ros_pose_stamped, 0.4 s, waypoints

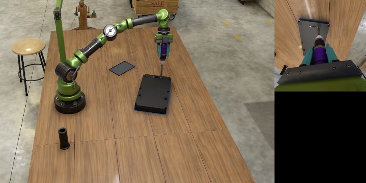R 540 135 970, 0 -27 -96, 100 0 0, 39. Camera 143 -1389 1902, 13 78 -61, 99 -14 3
pose: {position: {x: 0.5396, y: 0.1353, z: 0.9697}, orientation: {x: 0.699, y: 0.702, z: -0.096, w: 0.098}}
gripper: {position: 0.0390}

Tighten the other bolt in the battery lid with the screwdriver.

pose: {position: {x: 0.5372, y: 0.1345, z: 0.9661}, orientation: {x: 0.699, y: 0.702, z: -0.096, w: 0.098}}
gripper: {position: 0.0000}
